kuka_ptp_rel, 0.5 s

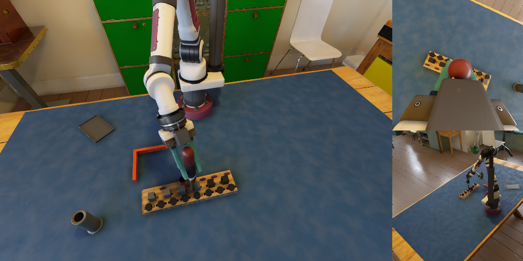R joints 22 18 122 47 29 -97, 420 -78 164, 49 18 -85, 34 -94 0, 31. Camera 654 -95 614, -63 9 -77, 18 98 -3

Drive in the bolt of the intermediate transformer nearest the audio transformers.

PTP_REL {A1 -0.16, A2 0.45, A3 0.01, A4 0.94, A5 -0.40, A6 -0.68}
GRIP(0.7)
